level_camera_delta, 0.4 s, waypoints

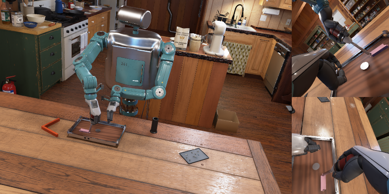R -208 774 1225, -21 92 32, 53 38 -76, 26, tips 16 25 124, 23 66 125, 6 65 124. L -121 838 1299, 0 91 -42, 0 42 91, 2, tips 18 -34 106, 18 -60 108, 6 -43 74. Base. Camera 911, 5 44 90, 99 -12 0

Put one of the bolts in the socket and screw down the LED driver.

R500502500500500500486t502531489i498486496m500487494 L501501500500500500500t500500500i500500500m500500499 B500501500
